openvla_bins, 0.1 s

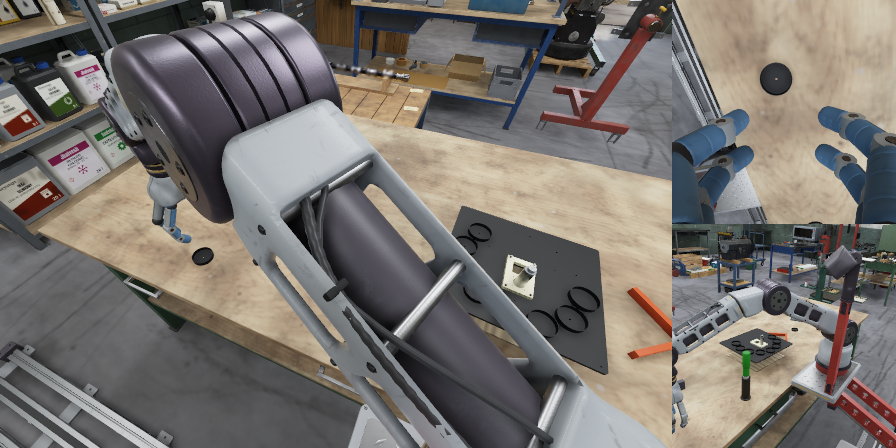R -315 -2 639, 0 68 74, 57 -60 55, 58, tips 18 -37 146, 18 37 147, -18 36 146, -18 -36 146. Base. Head 23 48. Camera 614, 0 -67 -74

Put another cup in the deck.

122 138 142 128 128 128 117 128 128 128 128 128 128 128 128 128 128 128 128 128 128 128 128 128
